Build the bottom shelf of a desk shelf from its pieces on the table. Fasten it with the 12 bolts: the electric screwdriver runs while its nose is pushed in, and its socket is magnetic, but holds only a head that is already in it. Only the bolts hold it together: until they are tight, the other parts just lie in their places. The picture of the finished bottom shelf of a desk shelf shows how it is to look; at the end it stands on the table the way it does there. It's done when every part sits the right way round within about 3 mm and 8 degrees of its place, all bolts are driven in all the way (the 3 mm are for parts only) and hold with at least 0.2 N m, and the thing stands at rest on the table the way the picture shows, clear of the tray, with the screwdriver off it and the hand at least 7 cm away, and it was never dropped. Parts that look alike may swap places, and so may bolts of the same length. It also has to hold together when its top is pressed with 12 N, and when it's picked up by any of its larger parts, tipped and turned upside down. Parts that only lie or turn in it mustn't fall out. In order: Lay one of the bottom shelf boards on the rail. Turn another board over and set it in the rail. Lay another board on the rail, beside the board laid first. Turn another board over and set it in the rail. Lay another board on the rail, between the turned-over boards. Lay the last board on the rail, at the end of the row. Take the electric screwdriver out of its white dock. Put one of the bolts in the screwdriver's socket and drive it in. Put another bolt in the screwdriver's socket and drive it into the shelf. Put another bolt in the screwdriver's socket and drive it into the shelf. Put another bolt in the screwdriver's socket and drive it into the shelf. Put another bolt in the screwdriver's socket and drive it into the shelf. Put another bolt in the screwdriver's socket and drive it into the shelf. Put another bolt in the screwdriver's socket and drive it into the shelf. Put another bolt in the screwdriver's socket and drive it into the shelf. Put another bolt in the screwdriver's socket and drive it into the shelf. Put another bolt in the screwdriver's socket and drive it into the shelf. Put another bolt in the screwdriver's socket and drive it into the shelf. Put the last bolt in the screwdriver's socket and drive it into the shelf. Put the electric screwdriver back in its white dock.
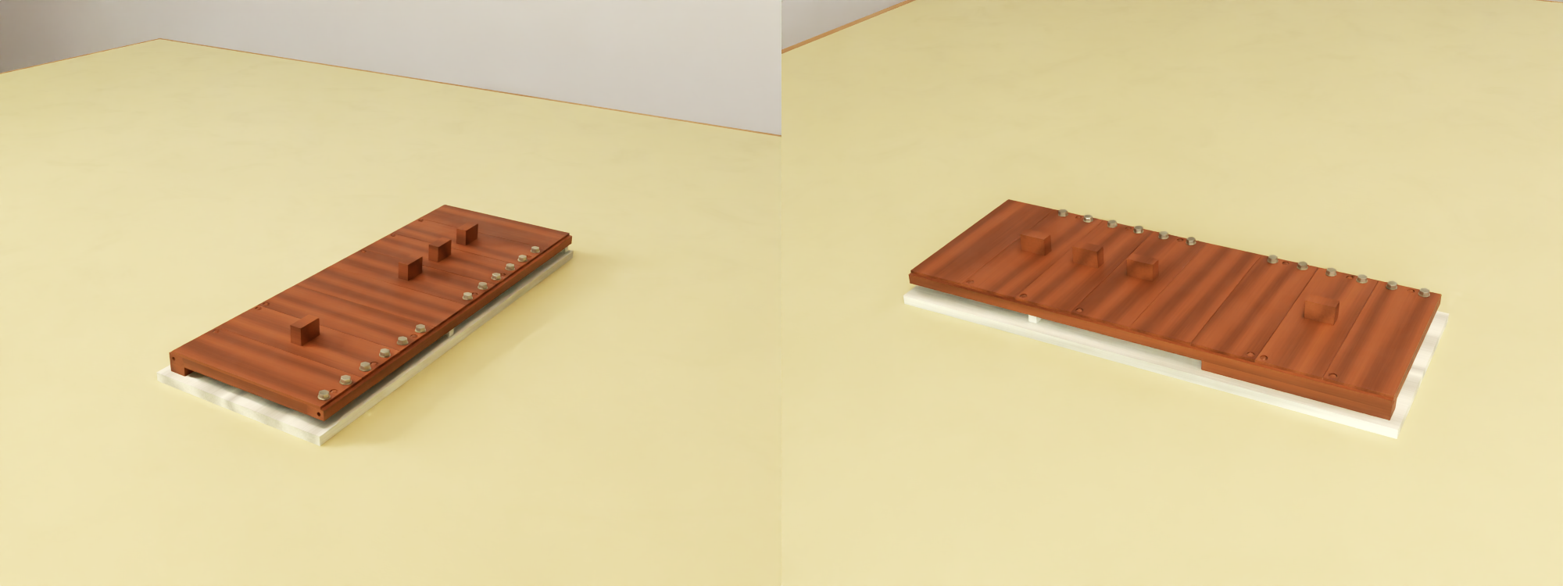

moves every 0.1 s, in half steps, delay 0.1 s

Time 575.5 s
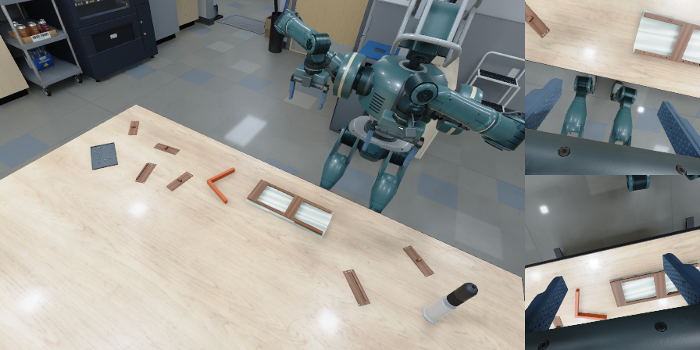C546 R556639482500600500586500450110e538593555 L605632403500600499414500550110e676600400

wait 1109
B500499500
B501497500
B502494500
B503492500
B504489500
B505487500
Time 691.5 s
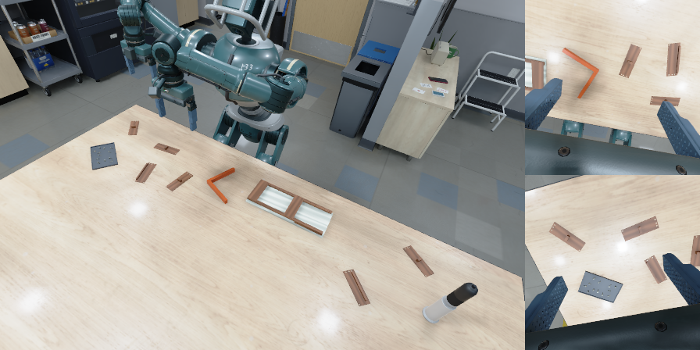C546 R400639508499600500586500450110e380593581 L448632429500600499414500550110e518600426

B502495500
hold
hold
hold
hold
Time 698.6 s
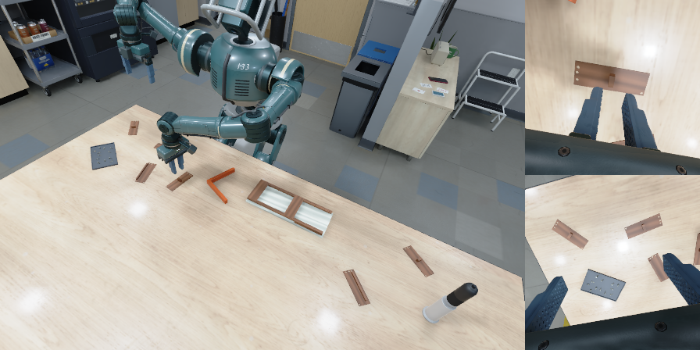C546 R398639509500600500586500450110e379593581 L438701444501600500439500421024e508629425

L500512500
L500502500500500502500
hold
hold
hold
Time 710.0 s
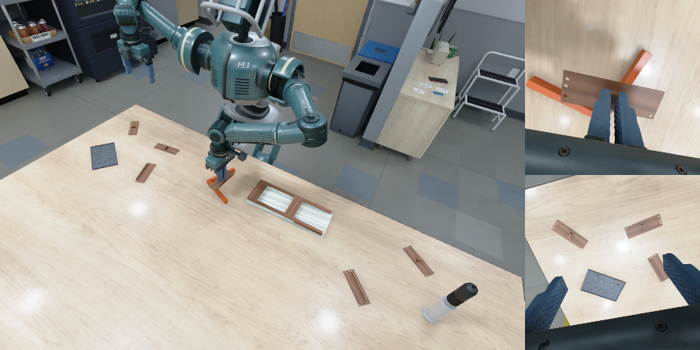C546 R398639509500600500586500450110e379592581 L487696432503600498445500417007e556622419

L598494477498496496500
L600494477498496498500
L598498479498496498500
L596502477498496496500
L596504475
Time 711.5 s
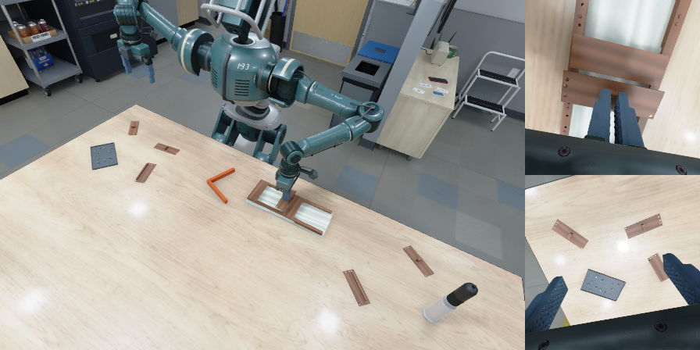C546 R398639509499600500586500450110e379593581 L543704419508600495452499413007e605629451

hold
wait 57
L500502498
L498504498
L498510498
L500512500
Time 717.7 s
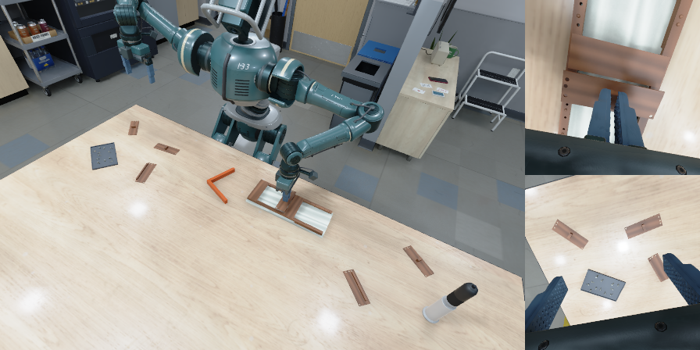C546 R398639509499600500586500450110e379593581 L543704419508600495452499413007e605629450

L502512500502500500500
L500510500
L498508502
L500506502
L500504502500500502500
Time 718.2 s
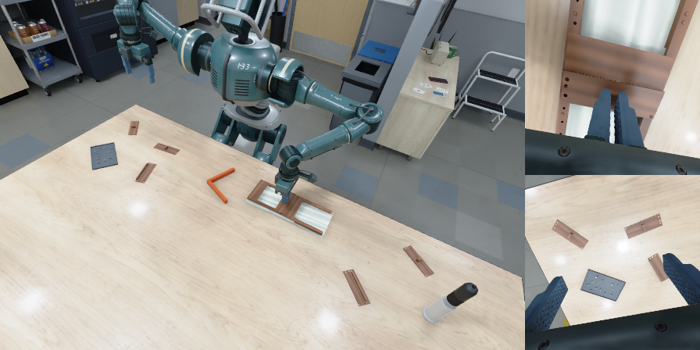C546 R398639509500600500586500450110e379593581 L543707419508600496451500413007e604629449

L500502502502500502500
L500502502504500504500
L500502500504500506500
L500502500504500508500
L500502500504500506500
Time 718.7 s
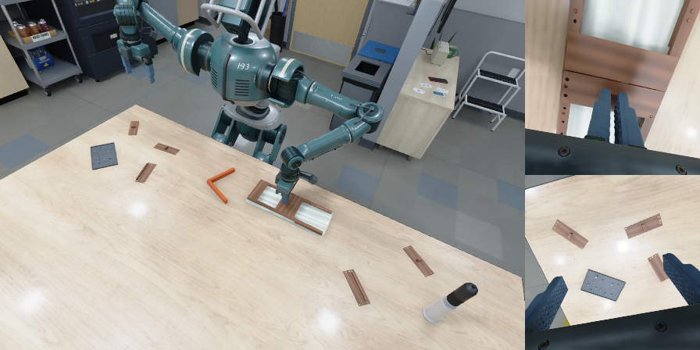C546 R398639509500600500586500450110e379593581 L543708419504600498451500413007e605629450

L500502500502500504500
L500502500502500504515
hold
hold
hold
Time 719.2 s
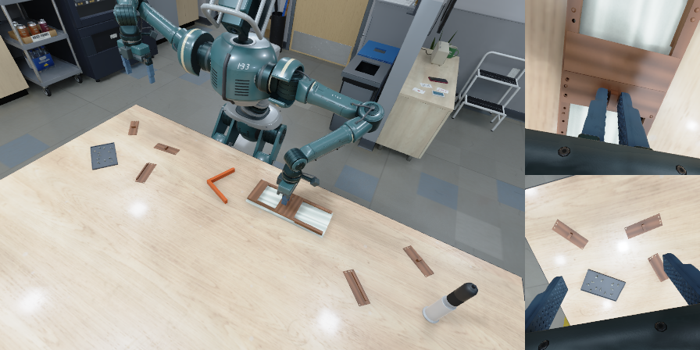C546 R398639509500600500586500450110e379593581 L543708419500600500451500413022e606629452

hold
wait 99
R498500500
R494502500498502498500
R488504500496506498500
R482508502496508496500e500516514
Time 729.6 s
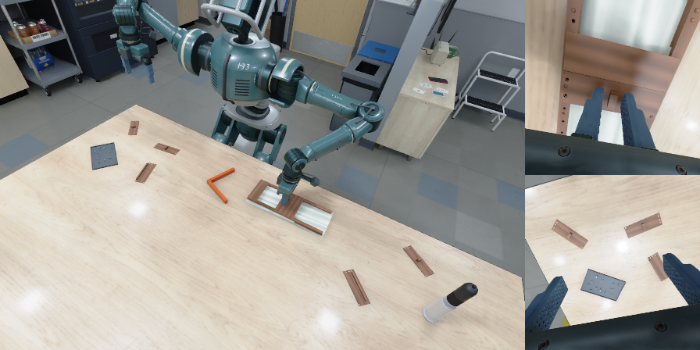C546 R396639509500600498585499448110e378595582 L543708419500600500451500413022e606629452

R478510502494508494500
R474512502492510494500e496528520
R470518502492512494500e496530520
R468522500492512492500e496536518
R468528498492512490500e494546516
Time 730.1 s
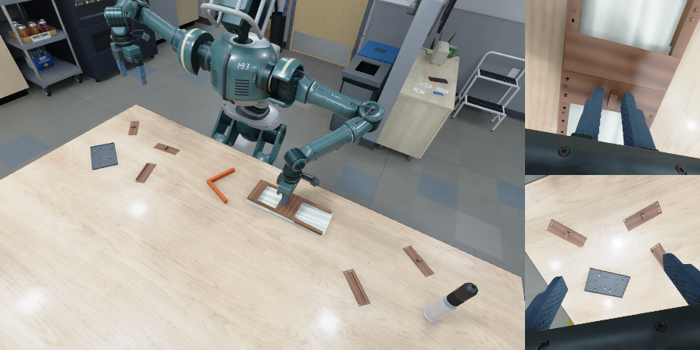C546 R389643509507599492580489440110e377603587 L543708419500600500451500413022e606629452

R468534496492512488500e492552514
R470540494492510488500e490558510 L500500500
R472544488492510488500e488560506
R478552482492508486500e488564498
R484556476492504486500e486566490 Le500496498
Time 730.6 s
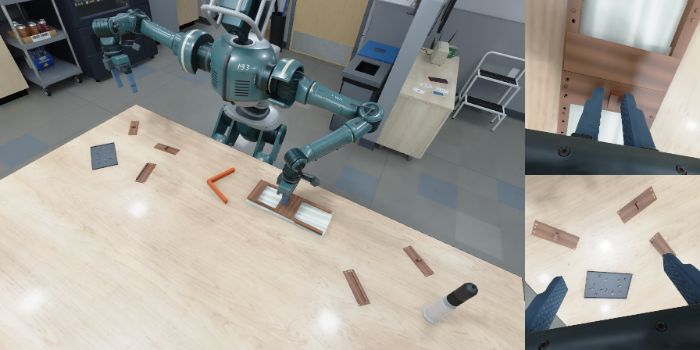C546 R381655506518597483571475434110e374619589 L543708419500600500451500413022e606630452

R492560470494500488500
R500562460496498490500e484562470
R509568456498496490500e486554464 Le500500500
R515562448498492492500e485550454
R523560446498488494500e485552444
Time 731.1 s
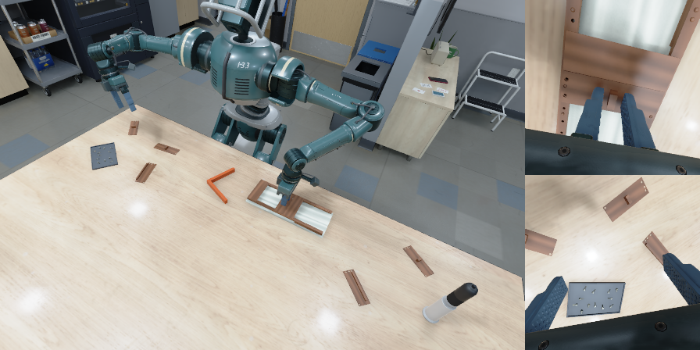C546 R381670497528594480570466437110e371633582 L543709419500600500451500413022e606628451

R529558442500484498500e487540438
R533556442502482502500e489532432
R537550442502480504500e491524430
R537546444502480506500e491516428
R537540446504480510500e493508426
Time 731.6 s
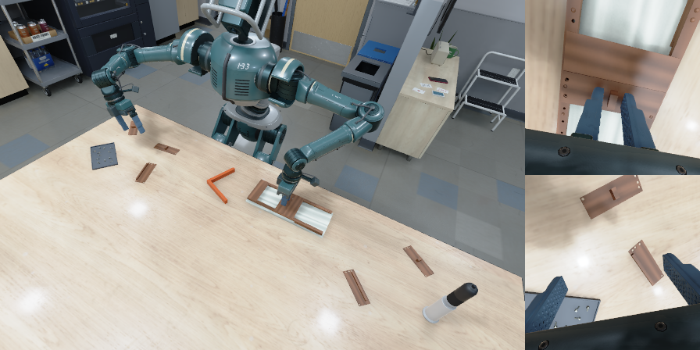C546 R391687480530594487580467450110e367645561 L543709419500600500451500413022e606630452

R533536450504478514500e497500428
R531532456504478516500e499492432
R524528462504480518500e501488436
R518522466504482518500e503484442
R514520470502482518500e503482446
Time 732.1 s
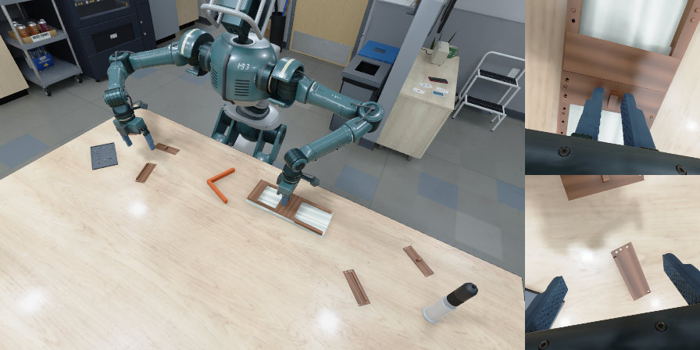C546 R398695468517598496592482466110e367643542 L543708419500600500451500413022e606629452

R510518472502484518500e505482452
R504512478502486516500e506482460
R500508482502488514500e504480466
R500508486502490512500
R500504488502492510500e504488480
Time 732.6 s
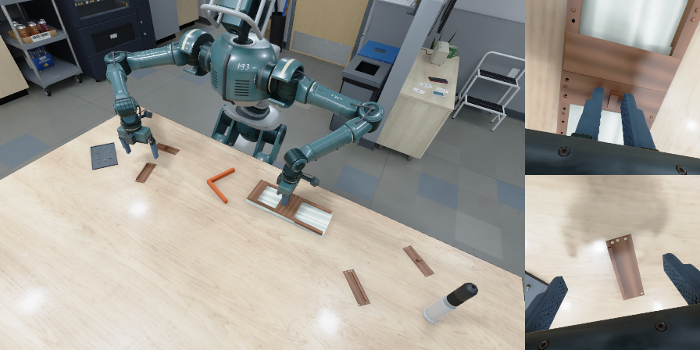C546 R400698462503600500598497479110e368639531 L543709419500600500451500413022e606630452

R500502494500496508500
R500502496500498504500
hold
hold
hold
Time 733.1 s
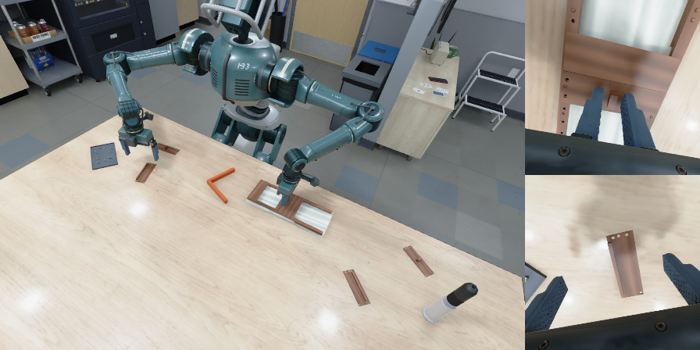C546 R400699461499600500598501481110e369637529 L543709419500600500451500413022e606629452

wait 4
R500502500500500500460 L500496500
R500512500500500500460 L500484500
R500520502500500500460 L500468502
R502522502500500500460 L498454502
R502518500500500500460 L498452502
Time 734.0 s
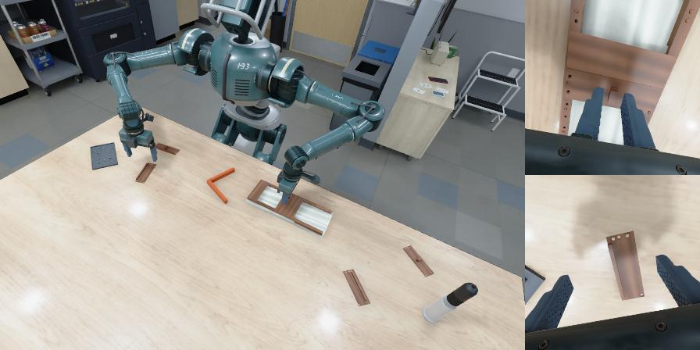C546 R400701461499600500598501481091e369638529 L543705419500600500451500413022e607629453

R502510500500500500460 L500470500
R500502500500500500460
R500500500500500500460
R500500500500500500467
hold
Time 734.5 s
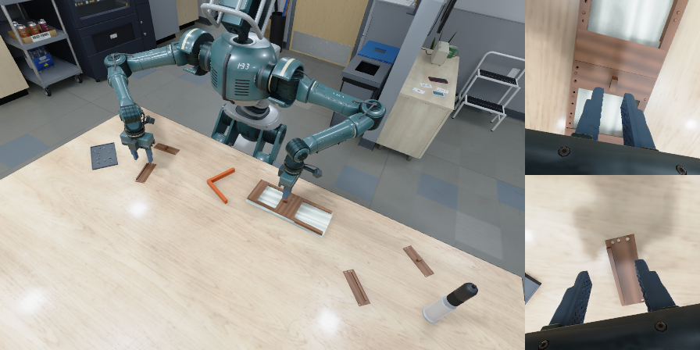C546 R400703461500600500598500481042e369639529 L543698419500600500451500413022e608629454

hold
hold
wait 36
R500502500
R500510498
R500520498
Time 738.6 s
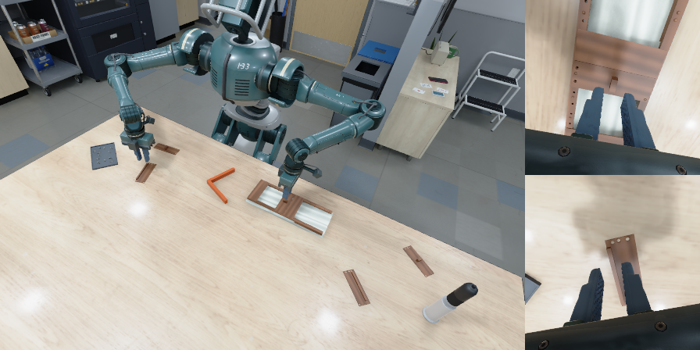C546 R400704461499600500598501481022e369640529 L543698419500600500451500413022e608629454

R500532500
R498536500
R498528500498500500500
R500518500
R500510500
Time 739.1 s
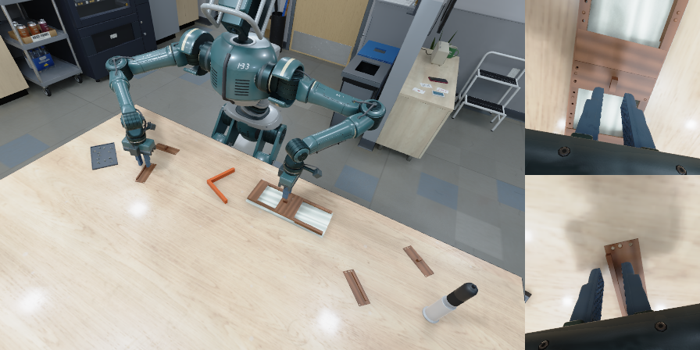C546 R400711461500600500598500481022e370643529 L543698419500600500451500413022e608629454

R500506500
R500506500
hold
R498502500
R498500502500500500478
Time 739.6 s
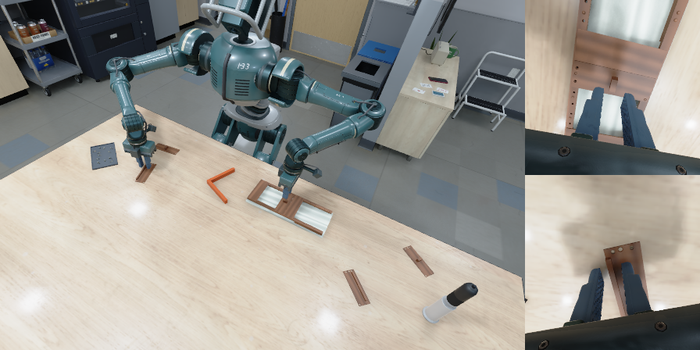C546 R400713461500600499598500481022e370643529 L543698419500600500451500413022e608629454

hold
R500500500
hold
hold
hold
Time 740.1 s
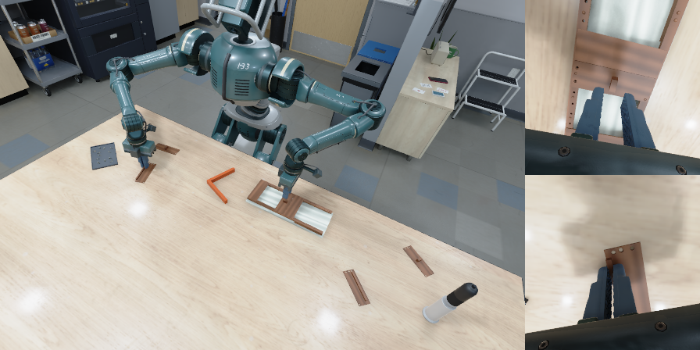C546 R399713461500600499598500481005e370643529 L543698419500600500451500413022e608629454

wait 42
L498500502500500500528
R500492500 L490494502502500506500
R500480500500502500500 L478488504506500512500
R506464498498506496500 L458478507514498522500
R514452498496512490500 L438470511520496530500
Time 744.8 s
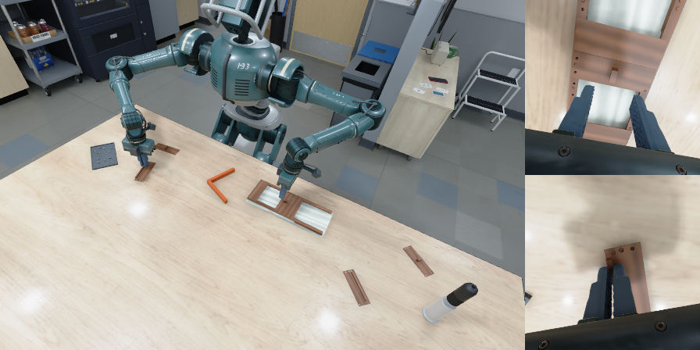C546 R400709461501600499598499479005e369642530 L538696420490599505452500412050e607628454

R526450494492528480500 L420460515524496538500
R538452490488542470500 L410452519527496544500
R542454489488548464500 L408448521531494548500
R542456491492548462500 L410448521531494548500
R544456491494546460500 L410448523531496548500
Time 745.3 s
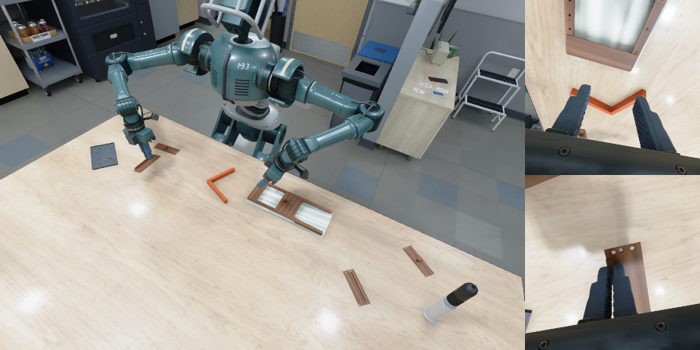C546 R408697459522597487583475450005e368641535 L517685425456586526455504411050e605628450

R544456491496544460500 L410448523531496546500
R542454491501544458500 L410446521531496546500
R542450491503542456500 L410442519531496548500e472498468
R542452493505540454500 L412442517531498546500
R542452493507538452500 L414444517531498546500
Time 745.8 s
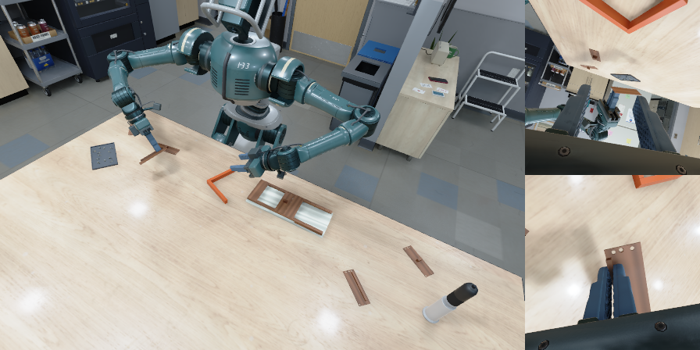C546 R420684456549583472540450424005e367641542 L492669431425548544454510412050e599628442

R540454492509536452500 L416444519531498544500
R540450492511534450500 L422448521530498540500e456520463
R540452492513532448500e498506516 L428458523524498532500
R540452492515528448500 L432468525518498524500
R540450492517524448500 L440482529512500514500
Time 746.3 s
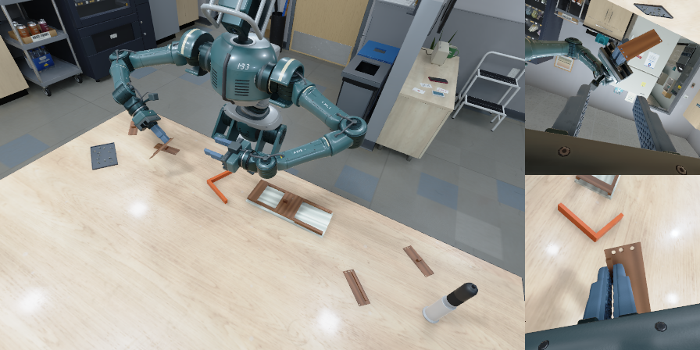C546 R432669454572555458484454413005e366644548 L468655437414505551451516415050e585634431

R540448490519524446500 L446492531506500508500
R540450492521520446500 L454498527
R540448492521516446500 L462500522
R538448492521514444500 L474500516e478498488
R536450492521510444500 L484500510
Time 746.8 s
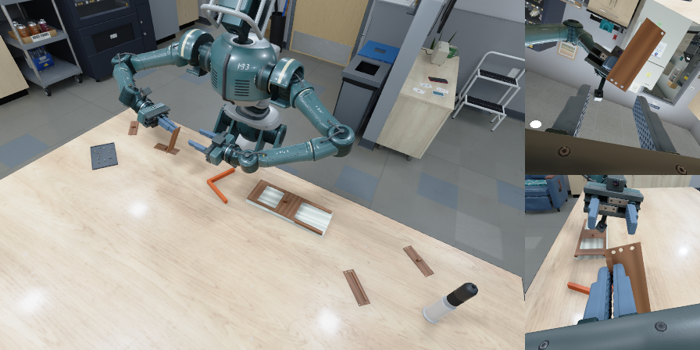C546 R443655452584523451453489413005e368649548 L456654444414500551450516415050e576637426

R530456494519506452500 L492500504
R524460494516504460500
R518472496512502472500
R510486498506500484500
R506494500502500492500
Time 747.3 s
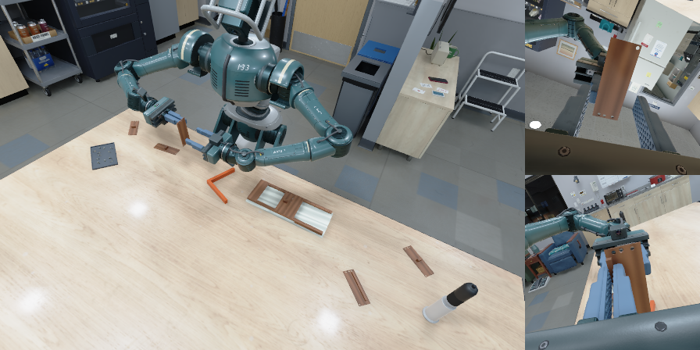C546 R449646450587502450451517415005e370654546 L455654444414500551450516415050e575637425

hold
hold
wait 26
L498500500
L492500504
L486500508
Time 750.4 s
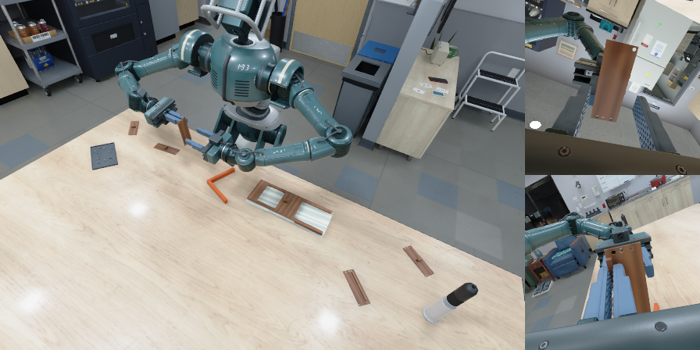C546 R449646450587501450451517415005e370655546 L455654444414500551450516415050e575637425

L478500514
L474500516
L478500514
L486502510500498500500
L490500508
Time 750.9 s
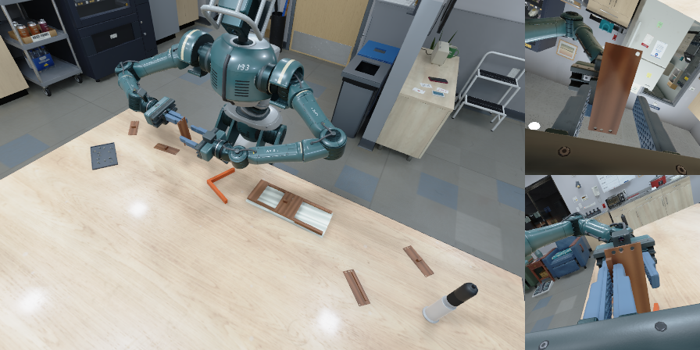C546 R449646450587501450451517415005e370655546 L449654448414500550450517415050e570639423

L492500504
L496500502
L498500500
L498498502
L498498502500500500485
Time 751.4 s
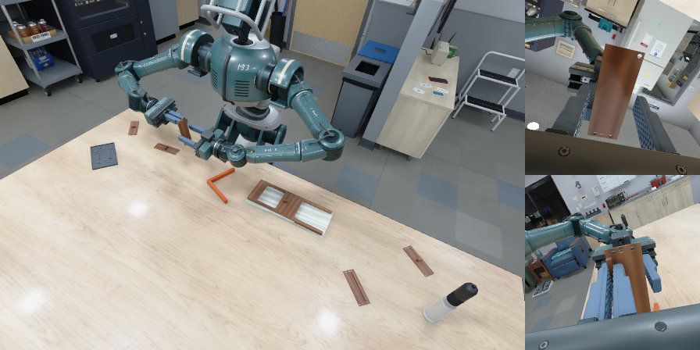C546 R449646450587501450451517415005e370655546 L448654449413500550451517415050e569639423

hold
hold
hold
hold
L500500500500500500496
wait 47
R500500500500500500518
hold
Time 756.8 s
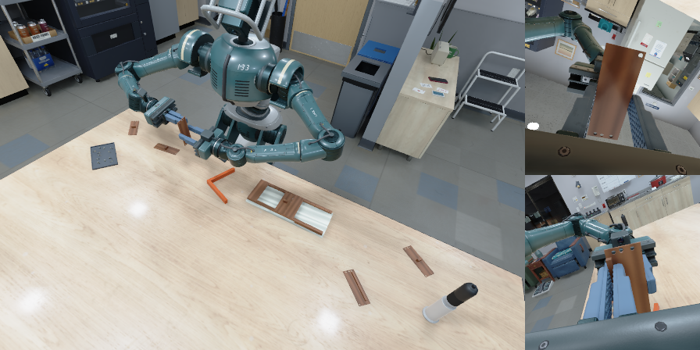C546 R449646450587501450451517415006e370655546 L448654449413500550451517415038e569639423

hold
hold
hold
R494500504
R486500508
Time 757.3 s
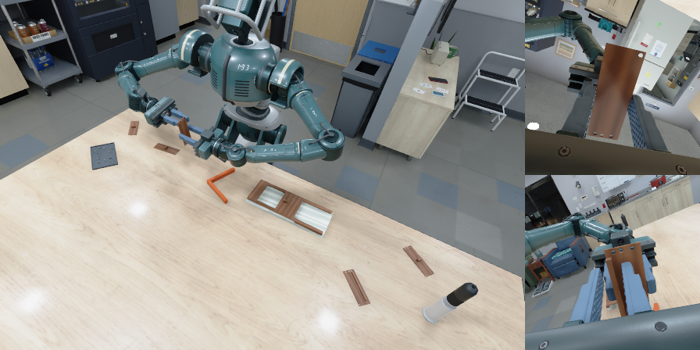C546 R449646451587501450451517415023e370655546 L448654449413500550451517415038e569639423

R470502518 L502500498
R454502529500500500505 L504500496
R440506539500500504500 L510500494
R429514549500500512497 L518502490
R429526555500498524500 L516502490
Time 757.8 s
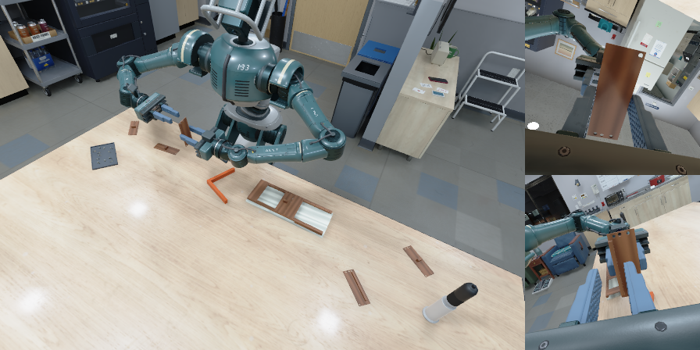C546 R437647458586503450450516415028e369653556 L449654448413500550451517415038e570639423

R435540559502496538500
R437552561501496548500 L502500500
R439556561501494550500
R439558561501490550500
R439558559503488550500
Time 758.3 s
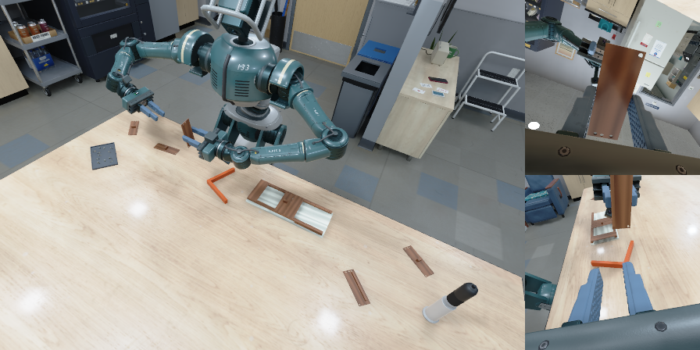C546 R418661476579540454452495412024e369638577 L451654447413500550451517415038e572638424

R437558561505488550500
R437556563505486550500
R435556565505484550500
R435554565507482548500
R435550565509482546500
